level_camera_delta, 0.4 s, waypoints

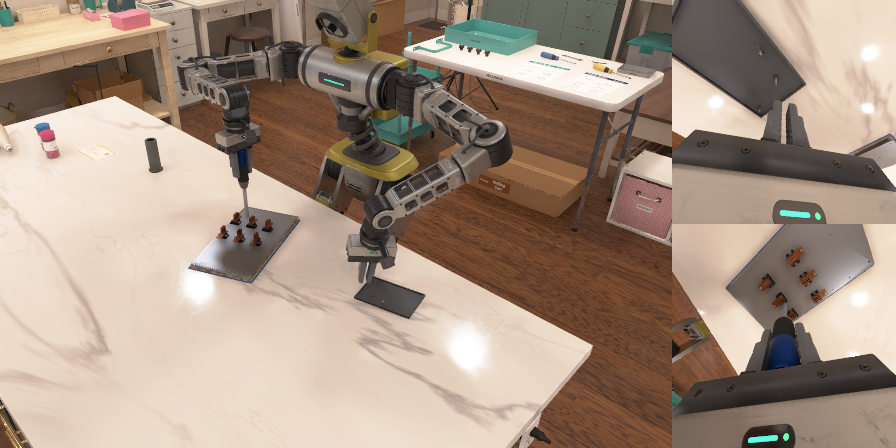R -256 730 1394, 1 100 -1, -71 0 -71, 31. L 69 878 1116, -12 98 14, -99 -11 -11, 8. Base. Camera 1683, 0 54 84, 100 0 0

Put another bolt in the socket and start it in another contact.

R500498500500500500469 L513515487497467487501 B500500500
